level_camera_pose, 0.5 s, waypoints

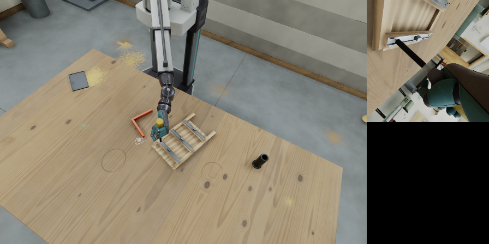R -93 799 418, -73 13 -67, 68 23 -69, 0, tips 36 64 102, 19 32 73, 5 29 74, -8 26 68, -20 28 67. Base. Camera 943, 6 84 54, 100 -7 0
R477700355427513433568523431000t500500500i500500500m500500500r500500500l500500500 B500500500

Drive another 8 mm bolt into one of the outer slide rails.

R477700355427514433568523431000t498503499i501500492r499500493l503501485
